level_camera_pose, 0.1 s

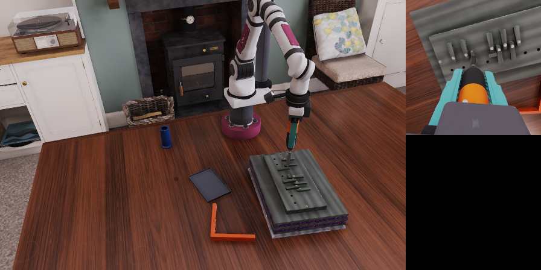R 246 636 824, 0 100 0, -22 0 -98, 30. Camera 1604, -3 59 81, 100 5 0
R561659456500600500478500402030

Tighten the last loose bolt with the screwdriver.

R562659456500600500478500402000
